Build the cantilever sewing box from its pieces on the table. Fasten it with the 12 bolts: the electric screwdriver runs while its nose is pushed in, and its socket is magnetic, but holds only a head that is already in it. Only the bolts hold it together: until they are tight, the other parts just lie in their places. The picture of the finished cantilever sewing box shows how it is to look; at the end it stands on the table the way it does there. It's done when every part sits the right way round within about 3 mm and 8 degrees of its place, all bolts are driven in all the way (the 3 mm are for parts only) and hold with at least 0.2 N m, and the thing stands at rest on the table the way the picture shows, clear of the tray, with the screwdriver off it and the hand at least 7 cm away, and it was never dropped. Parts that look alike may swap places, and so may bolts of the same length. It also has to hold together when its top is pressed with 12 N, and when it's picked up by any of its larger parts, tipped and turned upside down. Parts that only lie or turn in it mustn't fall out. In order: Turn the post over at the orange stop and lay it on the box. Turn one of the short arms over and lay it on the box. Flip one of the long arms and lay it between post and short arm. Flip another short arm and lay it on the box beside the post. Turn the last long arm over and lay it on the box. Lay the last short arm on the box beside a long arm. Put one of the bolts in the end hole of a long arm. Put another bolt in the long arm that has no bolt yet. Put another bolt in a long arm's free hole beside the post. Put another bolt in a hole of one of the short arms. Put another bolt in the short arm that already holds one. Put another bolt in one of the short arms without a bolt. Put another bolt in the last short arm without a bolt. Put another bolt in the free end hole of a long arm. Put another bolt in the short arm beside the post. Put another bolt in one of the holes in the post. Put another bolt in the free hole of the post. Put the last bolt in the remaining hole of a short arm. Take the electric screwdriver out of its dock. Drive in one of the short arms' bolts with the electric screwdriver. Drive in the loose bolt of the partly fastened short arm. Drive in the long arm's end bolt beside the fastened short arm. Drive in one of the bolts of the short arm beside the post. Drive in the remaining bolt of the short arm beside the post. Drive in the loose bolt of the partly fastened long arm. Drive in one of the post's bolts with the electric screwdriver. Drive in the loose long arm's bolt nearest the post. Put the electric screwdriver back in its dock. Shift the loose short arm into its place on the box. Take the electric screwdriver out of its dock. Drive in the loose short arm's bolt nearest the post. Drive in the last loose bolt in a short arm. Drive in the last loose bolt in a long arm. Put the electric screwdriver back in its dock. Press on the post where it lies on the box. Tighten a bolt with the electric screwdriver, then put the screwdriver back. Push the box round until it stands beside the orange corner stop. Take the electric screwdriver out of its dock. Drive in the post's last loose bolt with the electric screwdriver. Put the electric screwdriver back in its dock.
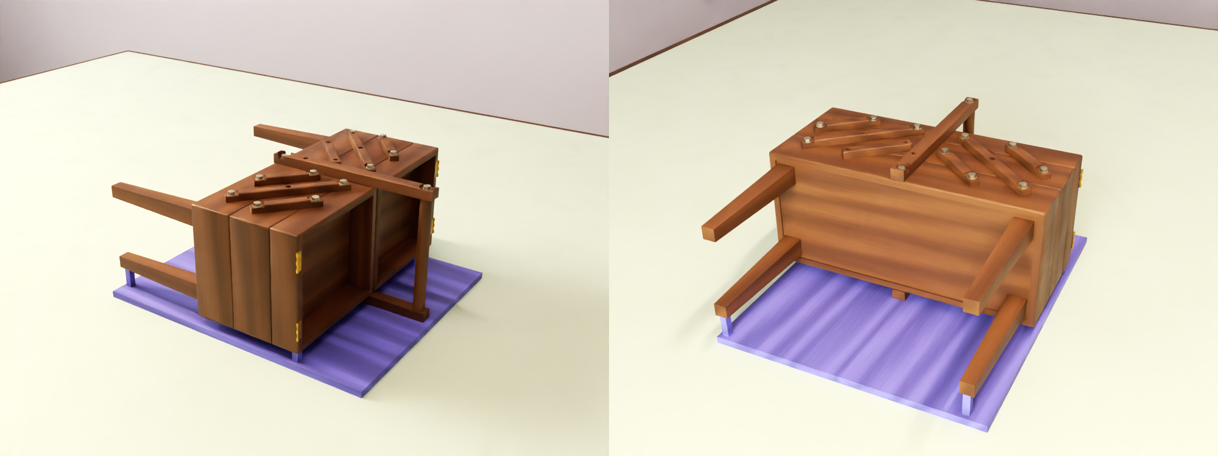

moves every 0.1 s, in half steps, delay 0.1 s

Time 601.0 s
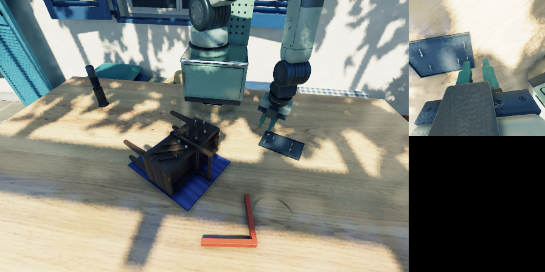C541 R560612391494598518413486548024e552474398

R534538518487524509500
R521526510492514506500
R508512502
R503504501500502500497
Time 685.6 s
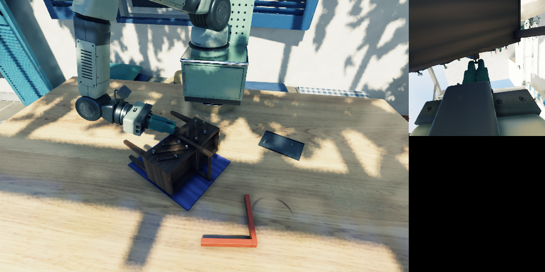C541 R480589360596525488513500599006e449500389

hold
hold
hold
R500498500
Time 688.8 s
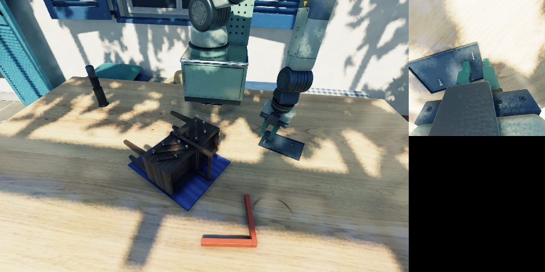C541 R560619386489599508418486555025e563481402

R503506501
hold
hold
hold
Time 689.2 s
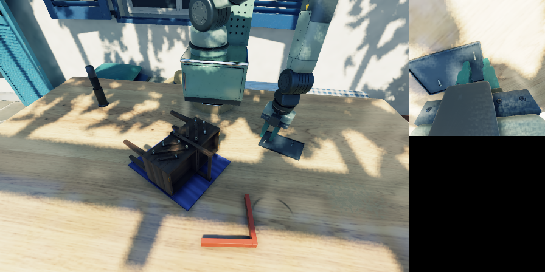C541 R561620387489599508417486554025e566483403

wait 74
R500500500500500500496
hold
R500504500500502500488
R500508500
R500512500500502500500
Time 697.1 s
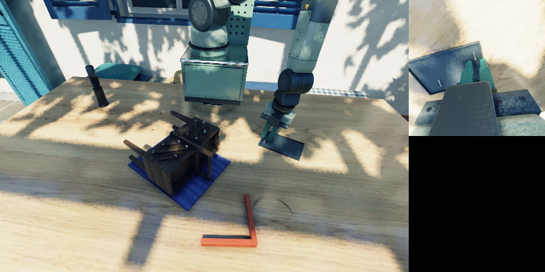C541 R561620387489599508417486555013e565483403

R499512498
R499510498
R500508500
R501506502
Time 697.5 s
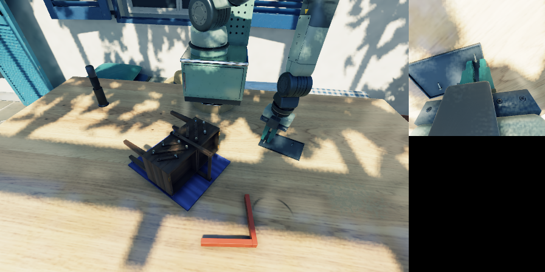C541 R561622386489599508418486555013e566485402

R500504500
hold
hold
R500500500500500500487
hold
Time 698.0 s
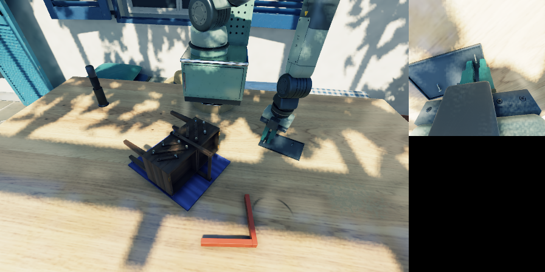C541 R561623386489599508418486555013e566486401

hold
hold
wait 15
R500498500
R500496500
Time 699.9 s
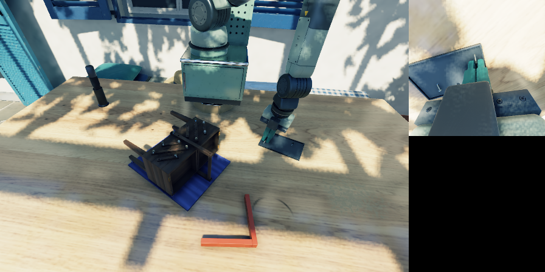C541 R561623386489599508418486555006e566486401

R500492500
R499486498
R497478499
R492464496503496498500
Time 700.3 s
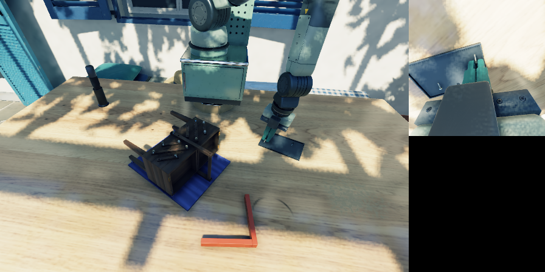C541 R561622386489599508418486555006e566484402

R486442490508488494500
R478424481513478491500
R467416472520466487500
R457424464527458487500
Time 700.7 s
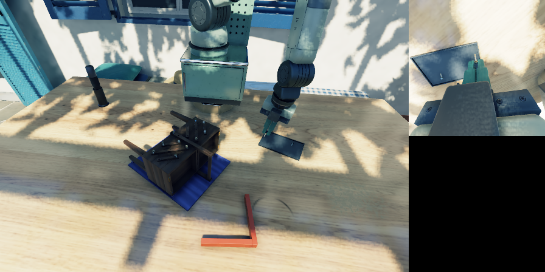C541 R558610384492599512413487548006e558475403

R449432460530452487500e427476470
R448444458534450489500
R445452455536448493500
R445460455535448495500
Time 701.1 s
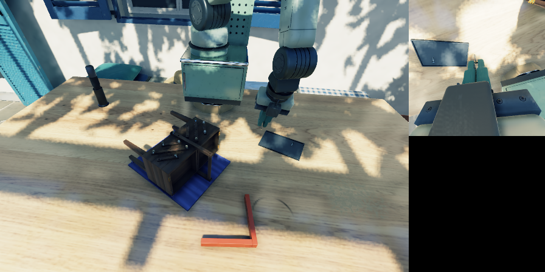C541 R548596376494595530402490514006e542468397

R445466455536448500500
R446472457536448503500
R448476455536448507500
R451478456534448511500
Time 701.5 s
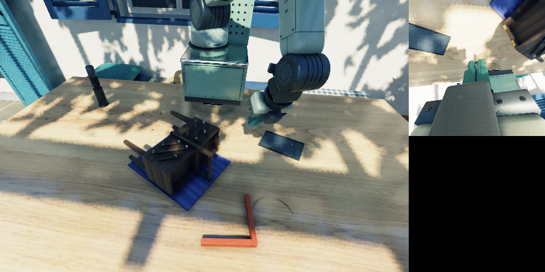C541 R537588367480585548404492475006e536474388

R451482456533448514500
R449484457533446516500
R448488458531446520500
R449490457527446523500
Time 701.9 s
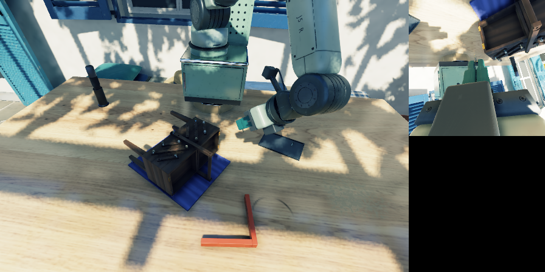C541 R526583358455570555420495440006e538485382

R449492457525446526500
R449496457523446528500
R449500457520446530500
R449506457517446529500
